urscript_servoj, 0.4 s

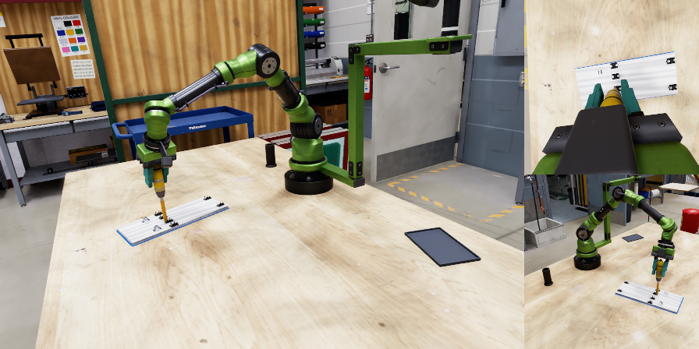R joints -32 40 -33 80 -26 72 63, 508 0 143, 10 -42 -90, -97 -26 1, 34. Camera 621 1013 473, -38 -86 -33, -90 43 -8
servoj([-0.5617, 0.6957, -0.5832, 1.4016, -0.4456, 1.2602, 1.1051])
rq_move(164)

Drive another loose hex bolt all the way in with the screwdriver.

servoj([-0.5618, 0.6893, -0.5846, 1.3970, -0.4493, 1.2720, 1.0972])
rq_move(255)
